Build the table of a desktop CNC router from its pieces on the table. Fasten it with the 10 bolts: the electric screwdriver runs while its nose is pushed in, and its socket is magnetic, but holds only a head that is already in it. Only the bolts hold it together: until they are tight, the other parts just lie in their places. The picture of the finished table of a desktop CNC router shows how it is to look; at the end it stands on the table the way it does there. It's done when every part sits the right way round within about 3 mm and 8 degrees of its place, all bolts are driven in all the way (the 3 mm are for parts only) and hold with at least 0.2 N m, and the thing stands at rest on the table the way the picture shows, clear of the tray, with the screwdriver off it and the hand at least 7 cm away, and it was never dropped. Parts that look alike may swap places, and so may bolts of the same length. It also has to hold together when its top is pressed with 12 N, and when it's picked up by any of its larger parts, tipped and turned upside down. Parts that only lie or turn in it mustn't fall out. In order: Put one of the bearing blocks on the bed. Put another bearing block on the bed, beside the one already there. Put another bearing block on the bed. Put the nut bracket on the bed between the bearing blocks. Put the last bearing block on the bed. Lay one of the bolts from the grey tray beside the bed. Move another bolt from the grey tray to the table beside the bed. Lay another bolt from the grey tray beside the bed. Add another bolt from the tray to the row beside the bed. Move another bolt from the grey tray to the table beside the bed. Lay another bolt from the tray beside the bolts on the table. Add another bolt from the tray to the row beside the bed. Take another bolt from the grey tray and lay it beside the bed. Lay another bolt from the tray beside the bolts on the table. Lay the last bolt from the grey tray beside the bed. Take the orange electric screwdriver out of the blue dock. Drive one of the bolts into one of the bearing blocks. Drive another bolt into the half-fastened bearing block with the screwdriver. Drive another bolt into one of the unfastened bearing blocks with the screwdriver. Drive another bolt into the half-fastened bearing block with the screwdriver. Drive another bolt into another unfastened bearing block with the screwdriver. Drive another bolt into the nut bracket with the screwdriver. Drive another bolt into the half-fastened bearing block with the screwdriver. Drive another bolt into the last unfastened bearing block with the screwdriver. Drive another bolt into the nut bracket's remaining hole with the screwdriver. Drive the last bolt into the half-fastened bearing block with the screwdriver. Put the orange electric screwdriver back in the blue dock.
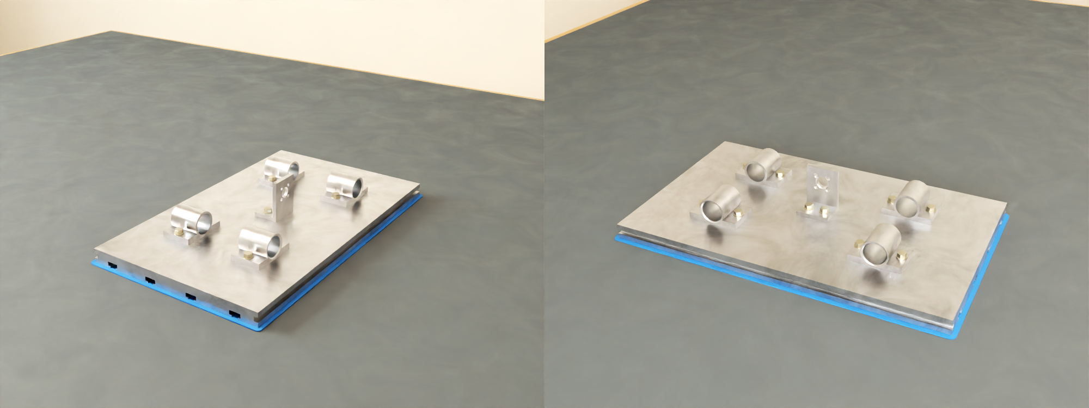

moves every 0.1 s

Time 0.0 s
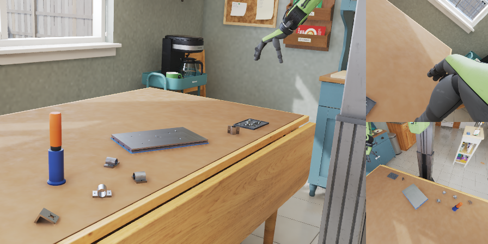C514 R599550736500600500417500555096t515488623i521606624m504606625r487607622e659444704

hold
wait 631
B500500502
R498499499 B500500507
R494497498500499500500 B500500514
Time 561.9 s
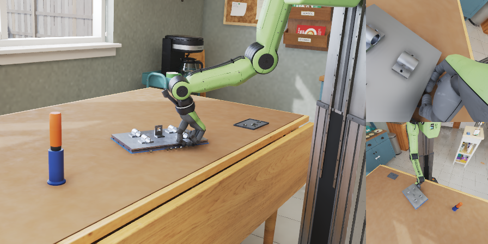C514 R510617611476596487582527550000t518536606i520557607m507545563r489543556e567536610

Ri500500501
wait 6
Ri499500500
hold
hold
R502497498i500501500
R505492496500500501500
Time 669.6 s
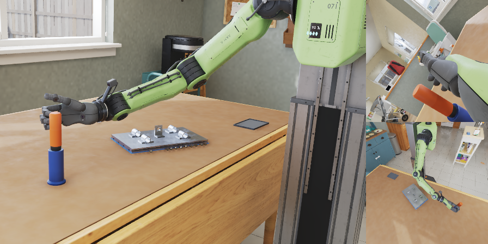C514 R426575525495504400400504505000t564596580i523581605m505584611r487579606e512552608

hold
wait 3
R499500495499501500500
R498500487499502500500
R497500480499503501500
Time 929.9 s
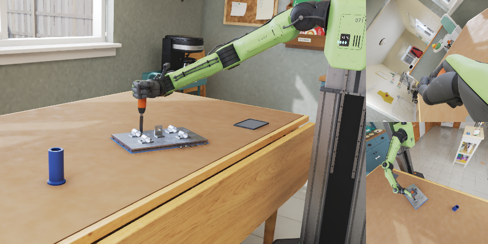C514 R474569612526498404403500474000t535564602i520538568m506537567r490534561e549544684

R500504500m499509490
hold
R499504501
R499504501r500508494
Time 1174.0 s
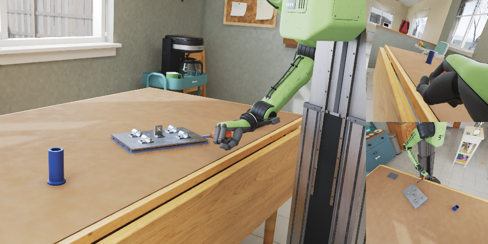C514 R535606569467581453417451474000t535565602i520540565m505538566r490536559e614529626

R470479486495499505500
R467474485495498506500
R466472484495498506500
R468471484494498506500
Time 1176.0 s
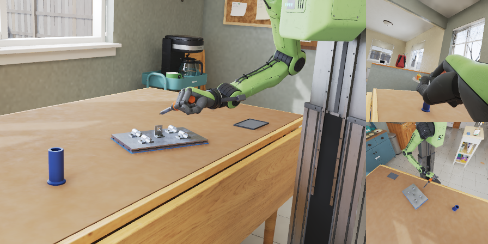C514 R504576555456560434431430483000t535565602i520540565m505538566r490536559e596538630

R504506502i502508492 B500500461
R504507502501502499500m500508494 B500500450
R505507501 B500500441
R505506501501501500500 B500500434
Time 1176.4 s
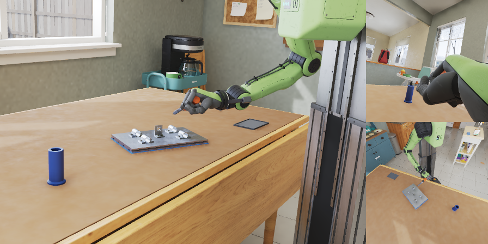C514 R507579568447561441428431494000t535565602i521540565m505538566r490536559e609539628

R504505500 B500500429
R504504500500501500500 B500500424
R504503500i501508493 B500500422
R503502500 B500500421
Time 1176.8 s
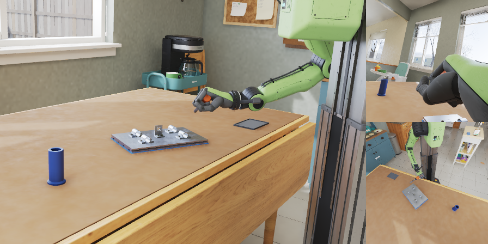C514 R515581589434560455429431511000t535565602i521540565m505538566r490536559e627539623

Ri500508492 B500500422
B500500424
R499499499 B500500429
R498498499 B500500435
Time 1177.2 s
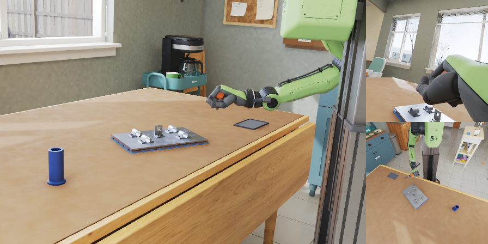C514 R527581609425560472434431528000t535565602i520540565m505538566r490536559e643539616

R497496500 B500500443
R496495501 B500500451
R496494501501499500500m500507493 B500500462
R496494501 B500500473
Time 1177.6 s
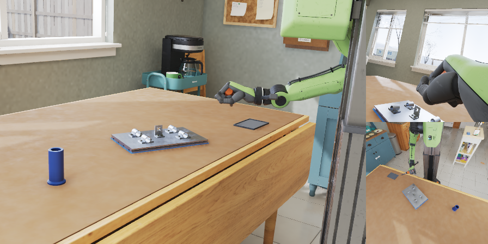C514 R534579619422560482438430536000t535565602i520540565m505538566r490536559e651539610

R495493501501499499500 B500500485
R495492501501499499500
R497492500501499500500i501508493
R498494500501499500500
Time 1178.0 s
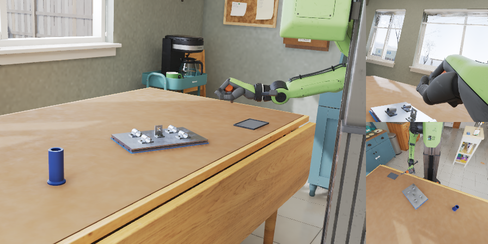C514 R534577621422561483438430536000t535565602i520540565m506538565r490536559e653538611

R499496500
hold
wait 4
Rr498508495
Rm500508494
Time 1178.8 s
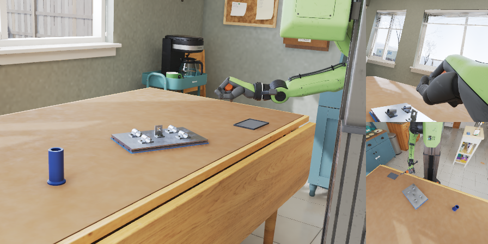C514 R534576620422560482438430535000t535565602i520540565m506538565r490536559e653538612

hold
hold
R499499501500500500500r499508495
R495499503497501500500
R490499505494502501500
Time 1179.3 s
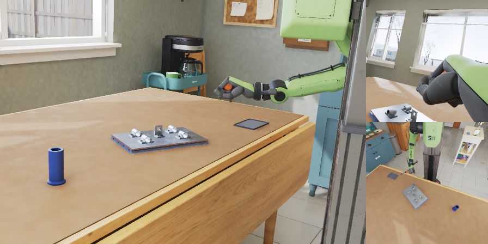C514 R533576621422560481438431537000t535565602i520540565m506538566r490536559e652539612

R487499506491503502500r500508495
R484498508490503503500
R482497509488503503500i502508493
R480496511486503503500
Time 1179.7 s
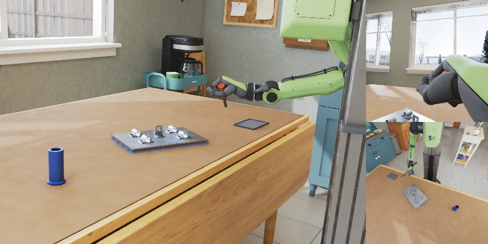C514 R526575624419553475442436550000t535565602i520540565m506539565r490537559e646543612

R478495512485504504500
R476494512485504505500
R475492512484504505500
R476491511484503505500
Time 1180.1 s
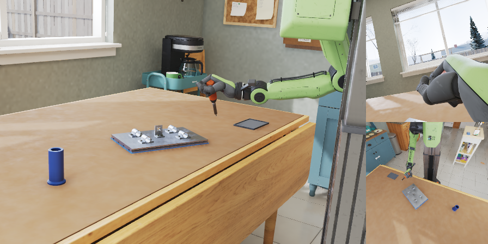C514 R516572629415541467449447567000t535565602i521540565m506539565r491537559e637549613

R476491512484503505500i501507492
R476491512484503505500
R476491513484503505500i500507492
R476490512485502505500r498508496
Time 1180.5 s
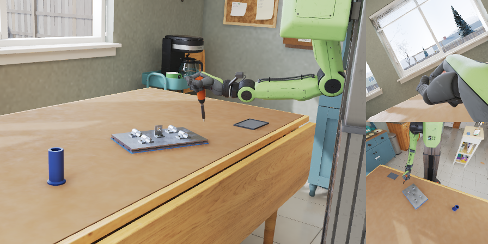C514 R505567634411525462455462581000t535565602i521540565m506539565r491537559e628553614

R477490512486502505500
R479491511487502505500
R482491509488501505500m499507493
R484491508489501504500
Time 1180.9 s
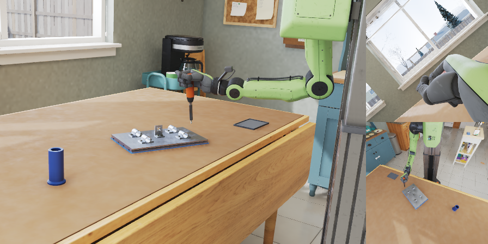C514 R496563638409510461460477588000t535565602i520540565m505539565r490537559e618556615

R486491507490501503500
R489492506491501503500r500508496
R491493505493500503500
R493494504495500502500m501508494
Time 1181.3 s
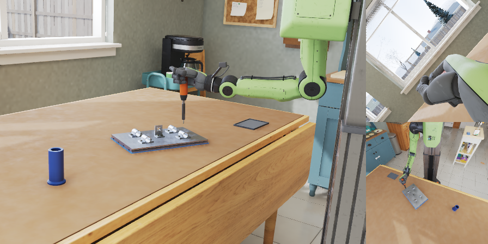C514 R491559641408500461461488591000t535565602i520540565m505539565r490537559e613557616

hold
hold
Ri502507493r499507495
hold
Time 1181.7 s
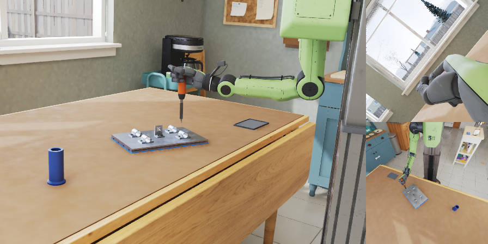C514 R490558642408498461461489592000t535565602i520540565m506539565r490537559e612557616

hold
hold
R500500500500500500500
hold
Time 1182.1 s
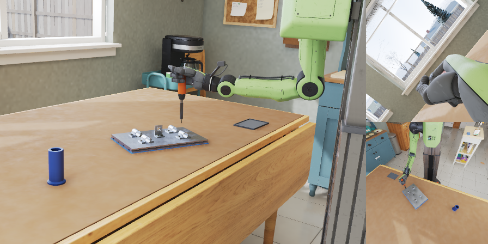C514 R490558642408498461461489592000t535565602i521540565m506539565r490537559e612557616

hold
R500499500500500499500
Ri500507492
R498502498501500500500
R496505495501501502500
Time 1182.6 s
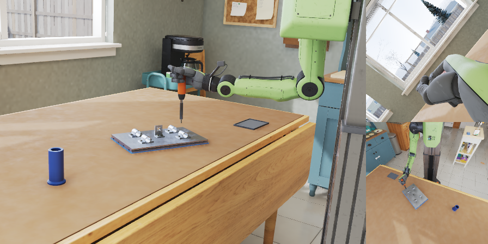C514 R489559641408498461462489592000t535565602i520540565m506539565r490537559e611557615

R495507494
R496507494501501501500
R498507496
R500506499500500500500m499507493
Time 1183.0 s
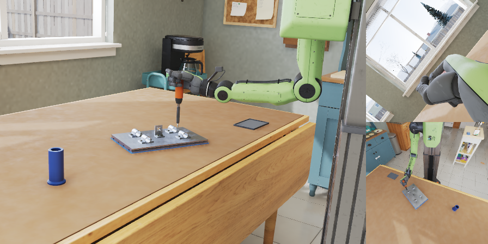C514 R488562639407496463463487592000t535565602i520540565m506539565r490537559e609558611

R501505500500500500500
R501503500
R500502500i502507493
R500502500
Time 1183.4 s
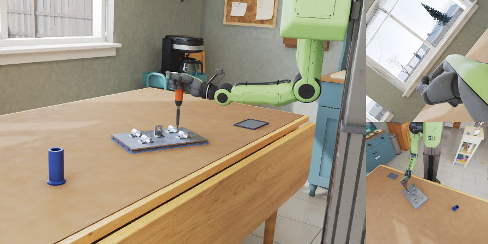C514 R488564639407495463464488592000t535565602i520540565m505538565r490537558e608558611

Rm500508494
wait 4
Ri501508493m501508494
hold
hold
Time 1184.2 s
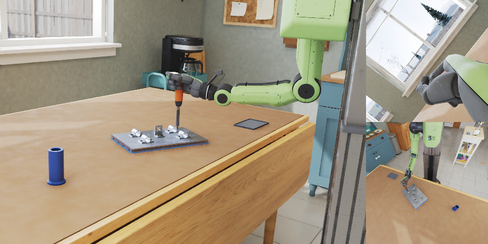C514 R488564639407495463464488592000t535565602i521540565m506539565r490537558e608558611

Rr499508496
hold
Ri500507493
R500500499
R498502499500500500500
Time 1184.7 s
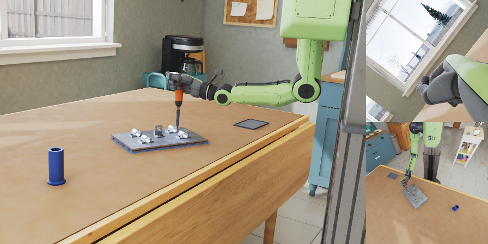C514 R488564639407495463464488592000t535565602i520540565m506539565r490537559e608558611

R497503499
R498502500499500499500m499508494
hold
R500502500i501507493
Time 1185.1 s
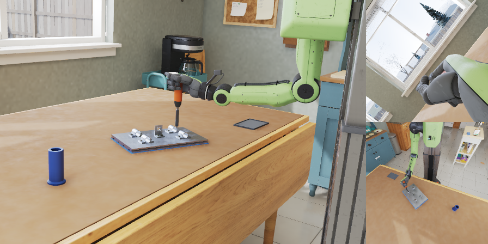C514 R487564639407495463464488593000t535565602i520540565m505539565r490537559e607558610

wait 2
Ri502507493
Rr499507495
hold
Rm501508494
